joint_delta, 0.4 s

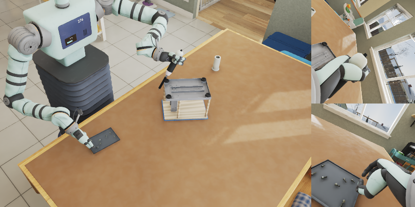R joints -3 30 -9 112 34 -58 58, 437 -267 796, 21 34 -92, 96 -27 11, 3, tips 15 28 90, 15 51 91, 6 36 62. L joints 71 46 -63 104 145 99 -6, 643 135 1156, 92 -35 19, -40 -80 45, 0, tips 30 -52 87, 16 -28 64, 4 -27 62. Torso joints 279. Base. Camera 1162 -674 1892, -44 54 -72, 77 64 1

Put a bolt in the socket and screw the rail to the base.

R499500500500500501500501t500500500i500499500m500500500 L477572482413477353493500t498489493i502490477m500487485 B500500500
